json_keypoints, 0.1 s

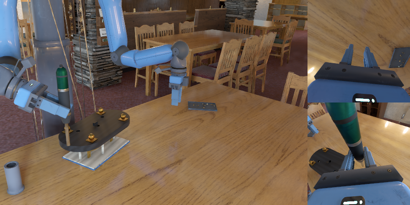R 575 -178 249, 48 75 -45, 85 -52 6, 31. L 438 353 115, 1 -1 -100, -55 83 -1, 34. Base. Camera 1291 -403 573, -74 55 -38, 58 81 3
{"right": {"points": [516.7, -267.8, 303.1, 553.3, -164.6, 247.8, 596.6, -190.8, 250.8]}, "left": {"points": [437.3, 354.2, 235.2, 423.2, 375.6, 114.9, 453.0, 330.6, 115.5]}, "base": [0.0, 0.0, 0.000]}

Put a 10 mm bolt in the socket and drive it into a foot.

{"right": {"points": [516.2, -267.7, 304.0, 565.9, -172.4, 249.7, 583.0, -182.7, 250.8]}, "left": {"points": [423.6, 379.0, 231.9, 414.9, 400.0, 111.7, 433.3, 355.6, 112.2]}}
